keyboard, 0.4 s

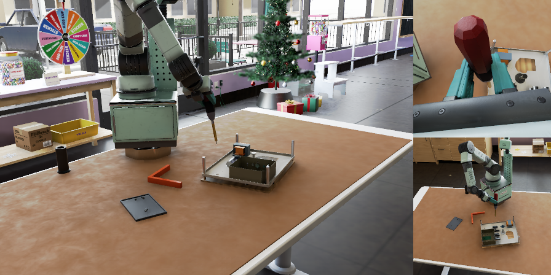R -3 321 1479, 36 65 67, 93 -22 -28, 31. Camera 572, -1 30 95, 100 2 0

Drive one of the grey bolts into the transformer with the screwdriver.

> d69 f24 w33 i9 q5 j9 x31
